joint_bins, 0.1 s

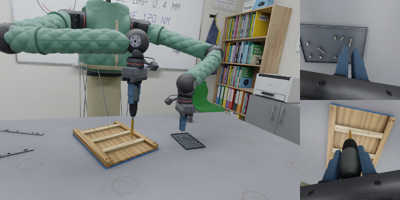R joints 72 24 -80 93 -106 93 22, 794 22 199, 0 0 -100, 71 -71 0, 31. L joints 69 49 -92 100 71 -76 135, 748 274 50, 0 3 -100, -99 16 1, 7. Torso joints 755. Camera 1452 -152 362, -91 33 -23, 33 94 7

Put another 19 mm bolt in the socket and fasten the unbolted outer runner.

128 128 128 128 128 128 128 1 128 128 128 128 128 128 128 20 128
